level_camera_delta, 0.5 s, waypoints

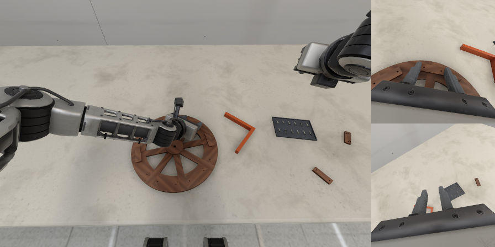R 312 251 351, 31 66 68, 91 0 -41, 29. L 24 516 398, 41 61 68, 85 0 -52, 57. Base. Head 0 53. Camera 545, 0 80 60, 100 0 0

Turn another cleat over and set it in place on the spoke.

L499502500500500500515 B500500500 E500500
